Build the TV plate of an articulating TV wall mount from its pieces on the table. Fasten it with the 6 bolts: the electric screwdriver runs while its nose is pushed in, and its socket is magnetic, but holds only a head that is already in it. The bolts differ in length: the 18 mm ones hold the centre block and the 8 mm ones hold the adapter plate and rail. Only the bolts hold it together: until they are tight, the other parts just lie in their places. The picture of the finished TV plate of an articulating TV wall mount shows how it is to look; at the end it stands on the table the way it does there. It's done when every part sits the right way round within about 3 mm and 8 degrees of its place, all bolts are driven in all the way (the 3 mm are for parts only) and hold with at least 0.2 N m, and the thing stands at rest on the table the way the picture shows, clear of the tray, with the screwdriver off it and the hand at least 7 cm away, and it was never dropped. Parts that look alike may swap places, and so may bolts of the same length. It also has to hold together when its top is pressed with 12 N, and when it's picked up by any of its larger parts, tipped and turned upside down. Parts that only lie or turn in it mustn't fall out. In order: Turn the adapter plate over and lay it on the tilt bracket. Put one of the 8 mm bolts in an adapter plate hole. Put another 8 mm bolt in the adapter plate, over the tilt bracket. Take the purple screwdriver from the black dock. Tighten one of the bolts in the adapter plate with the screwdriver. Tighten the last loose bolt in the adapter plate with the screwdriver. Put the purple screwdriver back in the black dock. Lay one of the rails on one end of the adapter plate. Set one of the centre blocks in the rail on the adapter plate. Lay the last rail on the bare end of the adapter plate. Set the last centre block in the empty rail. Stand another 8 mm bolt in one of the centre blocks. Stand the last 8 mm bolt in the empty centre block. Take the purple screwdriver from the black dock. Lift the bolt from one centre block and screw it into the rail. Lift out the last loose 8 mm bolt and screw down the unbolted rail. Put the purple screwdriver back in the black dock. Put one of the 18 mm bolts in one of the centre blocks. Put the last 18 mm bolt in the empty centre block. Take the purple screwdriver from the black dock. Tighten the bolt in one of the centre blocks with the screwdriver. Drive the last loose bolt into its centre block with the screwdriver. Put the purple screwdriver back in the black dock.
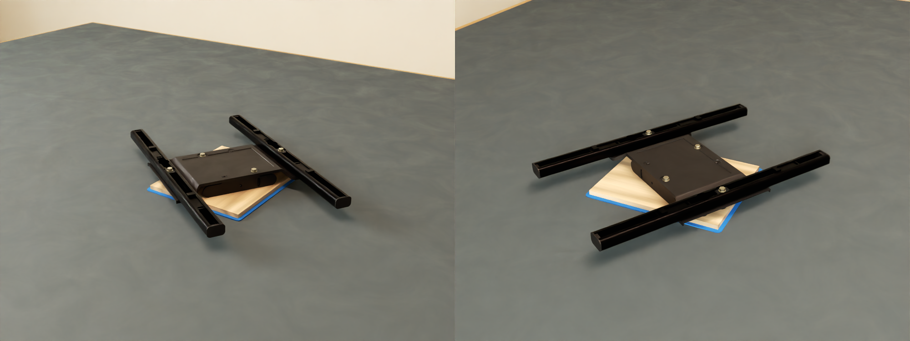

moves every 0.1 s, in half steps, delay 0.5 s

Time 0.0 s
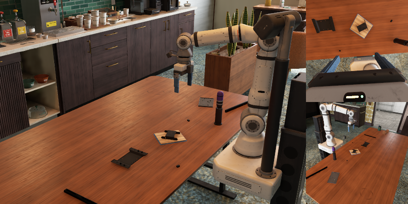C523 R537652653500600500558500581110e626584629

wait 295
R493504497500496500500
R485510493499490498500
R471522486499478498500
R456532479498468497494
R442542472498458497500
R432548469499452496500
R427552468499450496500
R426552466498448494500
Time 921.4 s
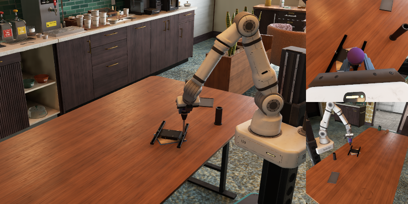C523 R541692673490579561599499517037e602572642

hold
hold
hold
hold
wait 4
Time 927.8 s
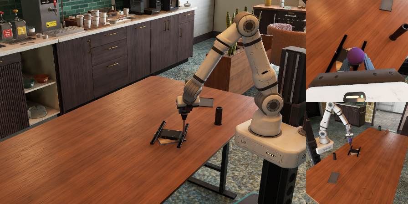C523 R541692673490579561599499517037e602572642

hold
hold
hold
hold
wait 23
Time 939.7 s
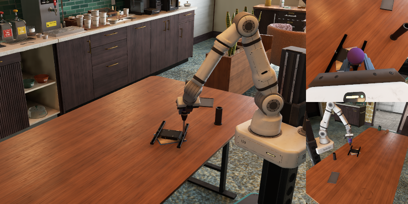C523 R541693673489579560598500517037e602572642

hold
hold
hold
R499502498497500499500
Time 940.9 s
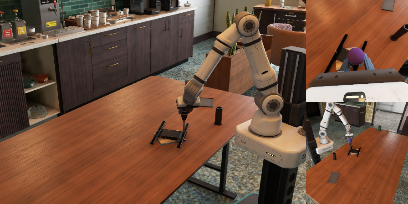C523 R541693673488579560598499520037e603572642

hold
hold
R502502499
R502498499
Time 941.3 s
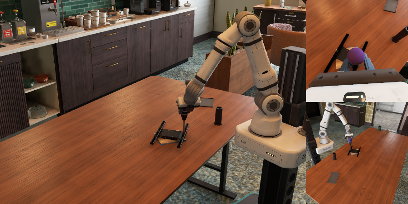C523 R541693673486579560597499524037e603571642

R502494499
R500492500
R502490499
hold
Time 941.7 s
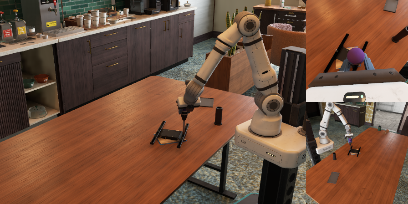C523 R541693673486579560597499524037e603571642

hold
hold
hold
hold
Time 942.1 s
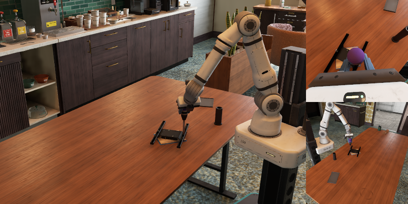C523 R541692673486579559597499524037e605571642

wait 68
R500492500
R501486502
R506478505501504502500
R516476513501512502500
R532472529500522500500
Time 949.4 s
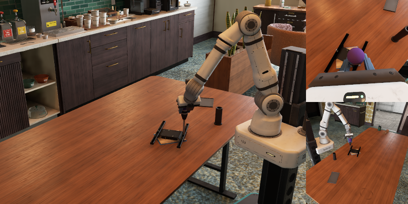C523 R541692673486580559597500524037e605571642

R548470545500532500500
R563466559500542500500
R572462565500548500500
R577458569500550500500
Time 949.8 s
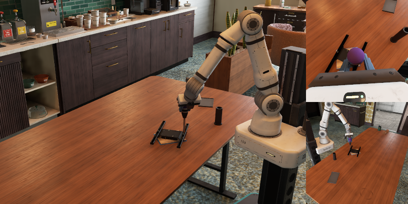C523 R542689674487579559598500522037e607570642

R581458568502552499500
R580462566502552499500
R579468565502552499500
R579474565502552499500
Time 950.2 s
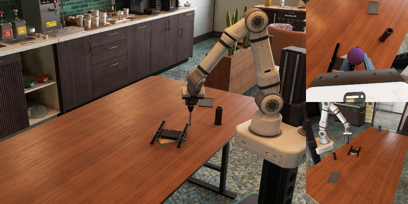C523 R554682685504580560600500494037e615567646

R580478566502552499500
R580482566500552500500
R578486567500552500500
R572488562502548499500
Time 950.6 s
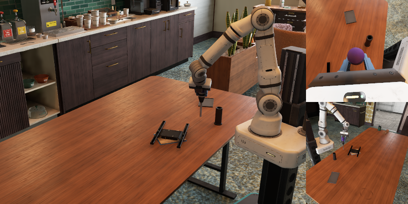C523 R570675698525580555591500459037e623566649

R560490551502540499500
R542498536502528499500
R527506525502518499500
R512522514502510499500
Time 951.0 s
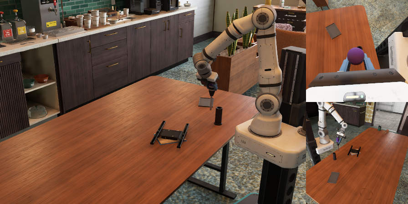C523 R585672709540580544574500432037e625566651

R503536505
R500550500500500500500
R500556500
R500560500
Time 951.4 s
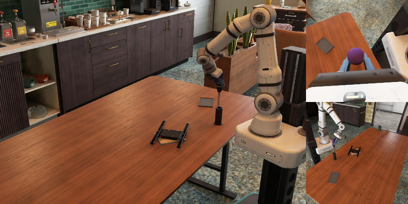C523 R596671718550580532554500416037e625566656

R500558500
R500552500
R500544500
R500530500
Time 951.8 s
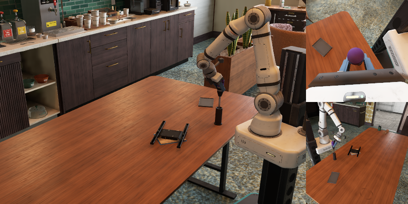C523 R597680720552580531552500414037e620567660

R499516498
R499506498
hold
hold
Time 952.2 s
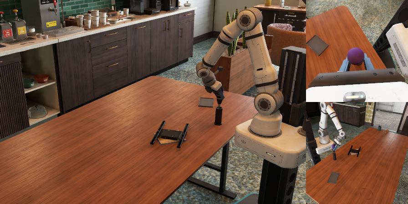C523 R597692720552580531552500415037e611571667

hold
hold
hold
hold
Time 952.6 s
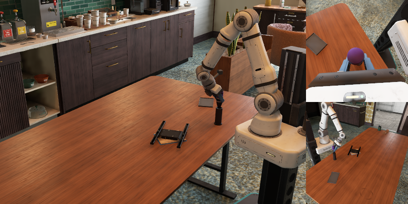C523 R597695720551580531552500415037e610572669

hold
R499500498
R499502498
R501506497
R502508499
R502508499
R500508500
R499508498
R501508497
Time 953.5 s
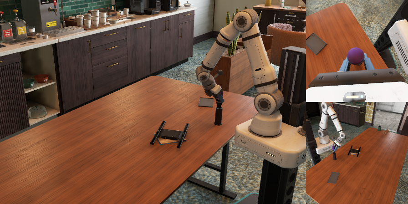C523 R597696719551580531552500414037e609572669

R501506497
R499496498
hold
hold
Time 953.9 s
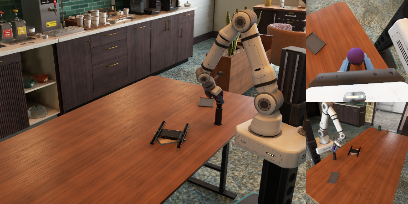C523 R597698719551580531552500415037e608573670

hold
hold
hold
hold
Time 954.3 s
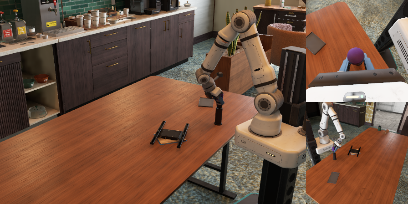C523 R597698719552580531552500415037e607573670

hold
R500500500500500500521
hold
hold
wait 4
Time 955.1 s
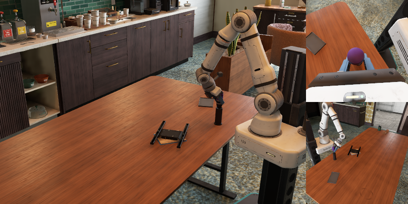C523 R597698719552580531552500415038e607573670

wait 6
R499498498
R498492497
R494480495
R486464490
R479446488
R471432483
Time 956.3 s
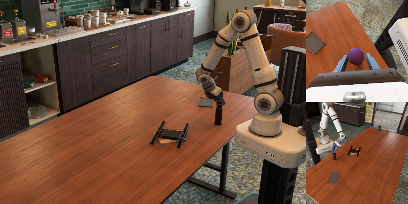C523 R597698719552580531552500415058e607573670

R469424480
R472430481
R479438483
R486446490
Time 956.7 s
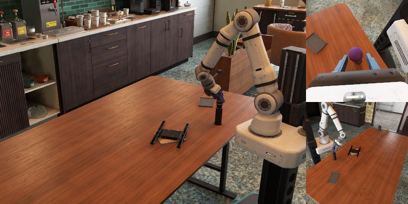C523 R595693718552580531552500415058e609572668

R491450494
R494462499
R498472501
hold
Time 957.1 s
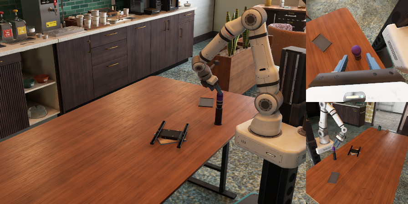C523 R589677714551580531552500415058e617568659

hold
R500500500
hold
hold
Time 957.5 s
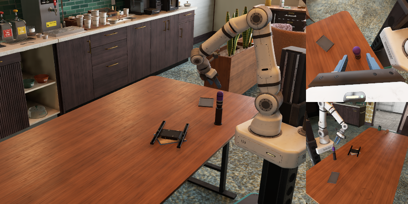C523 R588669713551580531552500415058e621567656

hold
hold
hold
hold
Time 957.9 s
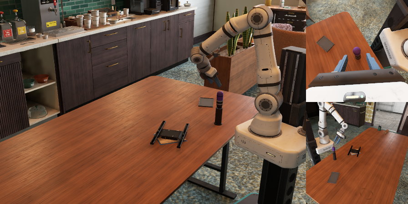C523 R588668713552580531552500415058e622567656

hold
hold
hold
hold
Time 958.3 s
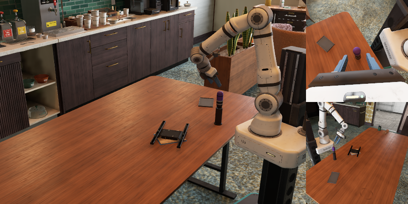C523 R588668713552580531552500415058e622567656

done
